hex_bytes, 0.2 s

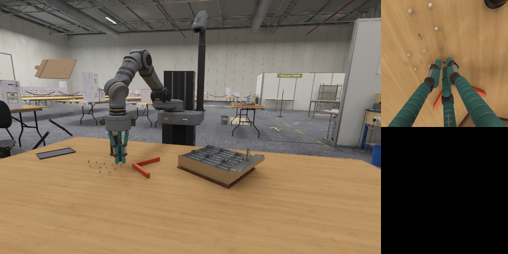R -297 297 743, -1 100 2, -31 -2 95, 15. Base. Camera 1086, 0 19 98, 100 -2 0

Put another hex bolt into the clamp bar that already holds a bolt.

8017FD85A800800800E1B800800800
